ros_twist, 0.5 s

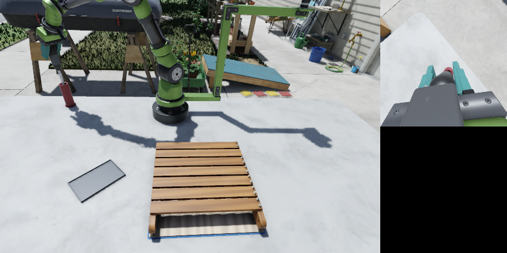R -84 -503 247, -26 -46 -85, -87 49 0, 38. Camera 838 10 551, -80 8 -60, 7 100 5

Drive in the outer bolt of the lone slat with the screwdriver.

twist: {linear: {x: 0.075, y: 0.036, z: 0.095}, angular: {x: 0.00, y: 0.00, z: 0.05}}
gripper: {position: 0.000}
